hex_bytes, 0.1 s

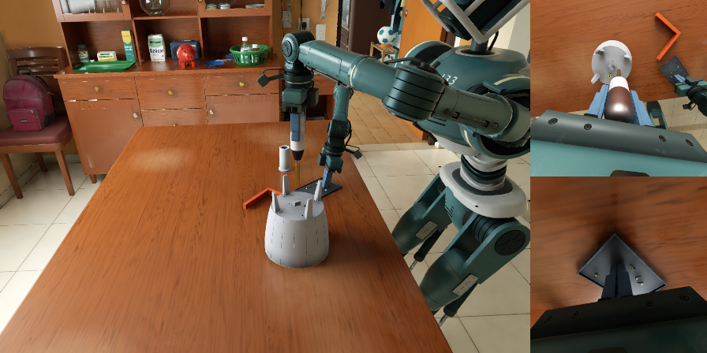R 197 700 1212, -16 99 -2, 12 0 -99, 2. L 73 377 911, 1 100 1, 35 -1 94, 36. Base. Camera 716, -1 48 88, 100 3 0

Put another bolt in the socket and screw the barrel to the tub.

7F87FF7D4800800800FFE800800800800800800FEF800800800
